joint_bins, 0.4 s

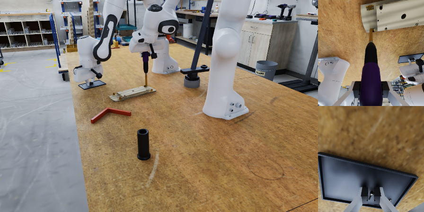R joints 32 35 -17 125 24 23 53, 591 -243 17, 0 -1 -100, 84 55 -1, 10. L joints 34 -7 33 153 61 14 -75, 284 -51 211, 4 -47 -88, 100 8 0, 34. Camera 692 1173 509, -33 -84 -44, -93 37 0

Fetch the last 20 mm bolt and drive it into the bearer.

128 128 128 128 128 128 128 22 129 129 128 128 129 127 128 0
